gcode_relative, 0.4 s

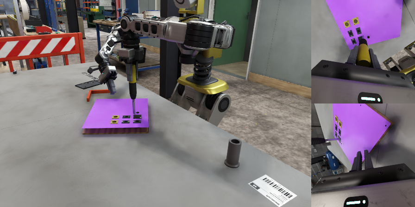R 398 -151 70, 6 72 -69, 26 -68 -69, 9. L 405 86 207, 0 0 -100, -87 -50 0, 30. Base. Camera 836 921 485, -50 -77 -39, -84 55 0

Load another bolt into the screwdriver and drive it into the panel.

T1 G91 G1 X11.5 Y-70.6 Z-1.3 A-12.7 B21.4 C-32.8 S18.9
T2 G91 G1 X0.1 Y0.8 Z-0.5 A0.0 B0.0 C0.0 S20.5
